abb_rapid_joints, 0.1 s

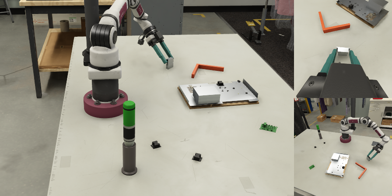R joints -70 70 59 -69 93 106, 302 375 801, 50 -50 -71, -71 -70 0, 42. Camera 1 -1324 1496, 11 88 -47, 99 -11 2
MoveAbsJ [-70.0,69.9,58.8,-68.9,93.2,106.0], vmax, fine, tool0;
g_MoveTo 42.4;

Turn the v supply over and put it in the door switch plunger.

g_MoveTo 34.4;
